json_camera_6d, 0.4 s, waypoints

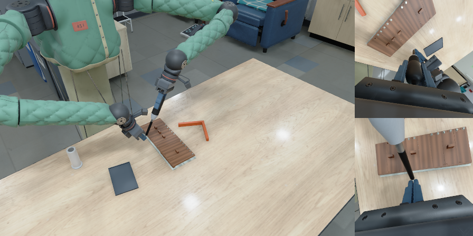R -155 87 1226, 36 49 79, 62 50 -60, 2. L -82 -57 1180, -37 86 34, -27 25 -93, 32. Base. Camera 1693, -2 -76 -65
{"right": {"position": [-0.155, 0.087, 1.226], "rotation": [0.695, -0.709, 0.123, 0.621, 0.504, -0.601], "gripper": 0.002}, "left": {"position": [-0.082, -0.057, 1.180], "rotation": [0.888, 0.438, -0.144, -0.272, 0.245, -0.931], "gripper": 0.032}, "base": [0.000, 0.000, 0.000]}

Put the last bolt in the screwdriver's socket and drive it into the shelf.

{"right": {"position": [-0.155, 0.086, 1.226], "rotation": [0.695, -0.710, 0.118, 0.621, 0.509, -0.597], "gripper": 0.000}, "left": {"position": [-0.085, -0.056, 1.182], "rotation": [0.640, 0.498, -0.585, -0.673, -0.005, -0.740], "gripper": 0.000}, "base": [0.000, 0.000, -0.001]}
